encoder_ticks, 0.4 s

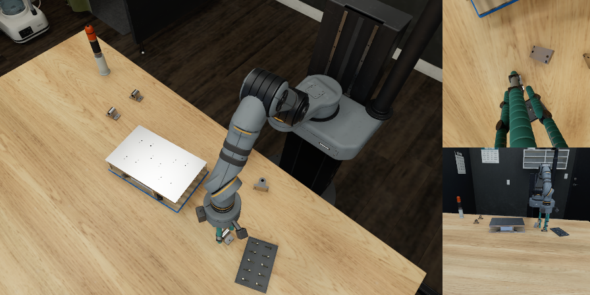R joints 10 -19 33 110 -11 42 58, 566 25 43, 0 0 -100, -86 -51 0, 48. Torso joints 667. Base. Camera 864 293 1080, -42 -38 -83, -67 74 0
2166,1828,2428,3300,1919,2528,2706,48,667,0,0,2048

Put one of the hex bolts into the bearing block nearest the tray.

2014,1792,2388,3344,1622,2576,2990,17,667,0,0,2048
